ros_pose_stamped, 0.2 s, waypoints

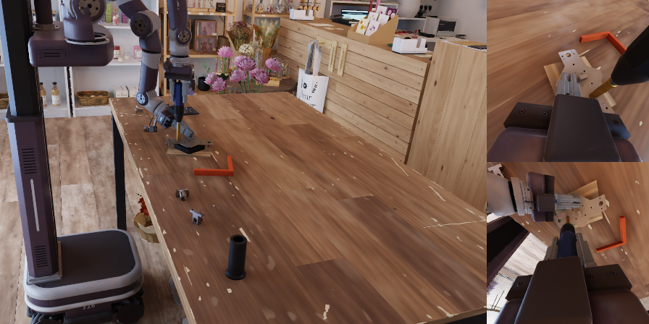R 361 -143 957, 0 0 -100, 87 -50 0, 32. L 409 -118 812, 59 -66 -46, -74 -67 0, 4. Base. Camera -36 -1694 1426, 36 84 -40, 93 -36 7
right_pose: {position: {x: 0.3608, y: -0.1431, z: 0.9573}, orientation: {x: -0.866, y: -0.501, z: -0.001, w: 0.002}}
right_gripper: {position: 0.0324}
left_pose: {position: {x: 0.4094, y: -0.1182, z: 0.8115}, orientation: {x: 0.782, y: -0.348, z: 0.473, w: 0.209}}
left_gripper: {position: 0.0037}
base: {forward: 0.0000, left: 0.0000, turn_left: 0.000}

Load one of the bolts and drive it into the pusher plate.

right_pose: {position: {x: 0.3604, y: -0.1427, z: 0.9527}, orientation: {x: -0.867, y: -0.498, z: -0.001, w: 0.002}}
right_gripper: {position: 0.0225}
left_pose: {position: {x: 0.4089, y: -0.1177, z: 0.8089}, orientation: {x: 0.784, y: -0.349, z: 0.470, w: 0.207}}
left_gripper: {position: 0.0069}
base: {forward: 0.0000, left: 0.0003, turn_left: 0.000}
